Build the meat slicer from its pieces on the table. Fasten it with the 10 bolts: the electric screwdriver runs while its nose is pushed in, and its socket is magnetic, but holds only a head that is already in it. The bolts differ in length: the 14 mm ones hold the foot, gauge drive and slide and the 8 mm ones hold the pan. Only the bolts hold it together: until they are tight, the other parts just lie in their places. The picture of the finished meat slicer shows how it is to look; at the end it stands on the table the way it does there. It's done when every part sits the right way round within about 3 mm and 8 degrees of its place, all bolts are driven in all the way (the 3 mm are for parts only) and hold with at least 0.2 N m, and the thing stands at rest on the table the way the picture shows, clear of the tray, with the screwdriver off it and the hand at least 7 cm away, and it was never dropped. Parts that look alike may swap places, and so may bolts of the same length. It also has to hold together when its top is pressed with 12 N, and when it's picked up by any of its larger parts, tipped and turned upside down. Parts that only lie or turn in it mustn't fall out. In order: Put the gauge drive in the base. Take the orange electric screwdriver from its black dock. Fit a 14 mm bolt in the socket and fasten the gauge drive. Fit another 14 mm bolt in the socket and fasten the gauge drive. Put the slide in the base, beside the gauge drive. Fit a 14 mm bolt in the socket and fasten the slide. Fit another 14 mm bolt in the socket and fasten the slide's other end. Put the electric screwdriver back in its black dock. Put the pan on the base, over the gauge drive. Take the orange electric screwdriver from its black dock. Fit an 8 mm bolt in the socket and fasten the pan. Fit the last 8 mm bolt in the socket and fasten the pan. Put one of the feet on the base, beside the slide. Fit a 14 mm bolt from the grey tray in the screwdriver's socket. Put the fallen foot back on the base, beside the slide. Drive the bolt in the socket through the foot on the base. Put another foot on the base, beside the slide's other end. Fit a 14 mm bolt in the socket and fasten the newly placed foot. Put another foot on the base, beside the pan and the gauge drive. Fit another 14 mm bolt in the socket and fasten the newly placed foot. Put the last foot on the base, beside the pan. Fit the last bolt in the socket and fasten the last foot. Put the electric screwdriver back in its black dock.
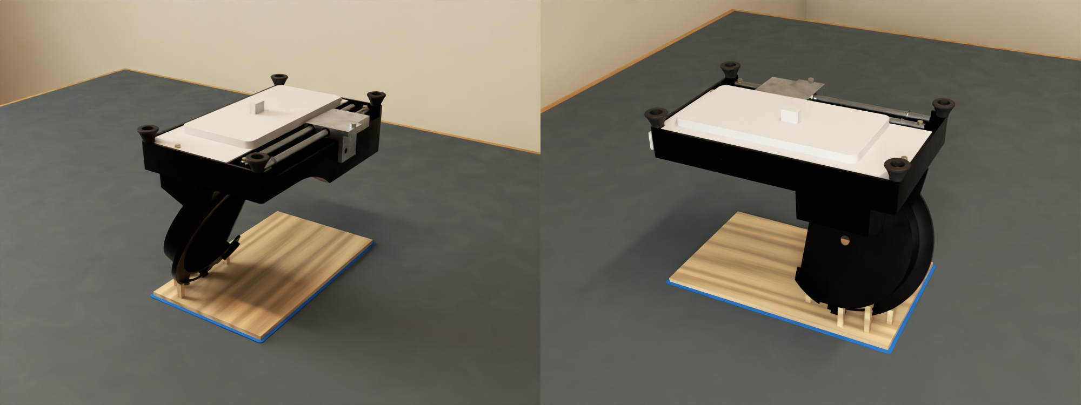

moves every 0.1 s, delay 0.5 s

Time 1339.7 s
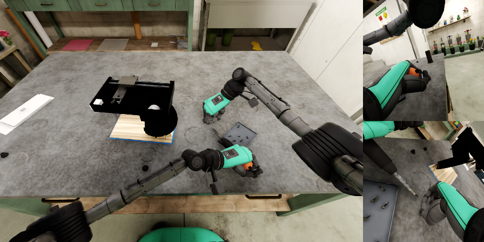C551 R534629353503600502406503467000t517541606i519552608m507544565r490542558l479541552e576570285 L559623295563576483426553460000t537435602i520464571m506465570r491469565l478469560e437599254

L480486492500500500500
R499499500 L475477491499499499500t497496498r499489490
L478467495498499498500
L485459500496498497500
L491455503494497496500
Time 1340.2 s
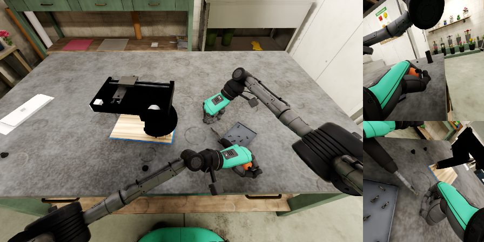C551 R534629353503600502406503467000t517541606i519552608m507544565r490542558l479541552e575570284 L558622295563576483426553460000t537435602i520464571m506465570r491469565l478469560e437599254

L493453504494497496500l500489489
L493451504494497496500t497495497
L493449503494497496500
L493449503494497495500
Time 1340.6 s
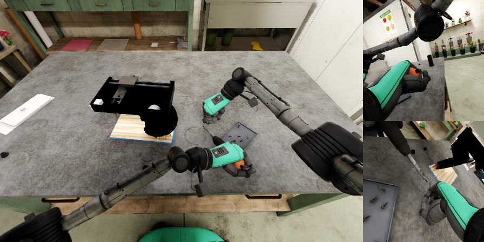C551 R534629353503600502406503467000t517541606i519552608m507544565r490542558l479541552e576570285 L549611292566573483428554457000t536435602i520464571m506465570r490469565l478469560e428599251

L494451504494496495500
L495452505494496496500l500490488
L495451504494497496500r500490490
R499493499499501500500 L494451504495497495500
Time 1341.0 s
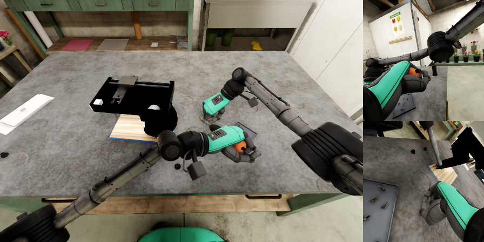C551 R534629353503600502406503467000t517541606i519552608m507544565r490542558l479541552e575570285 L546591294571567479434554448000t536435602i520464571m506465570r490469565l478468560e426598252

R497485498499502501500 L494451504495496495500t498495497
R493474498498505503500 L494450504494496496500m499491485e510491519
R489464497496509504500 L493450504494497496500r501490490e504485526
R485456496495512506500 L493451504494497496500l499490488e500481529
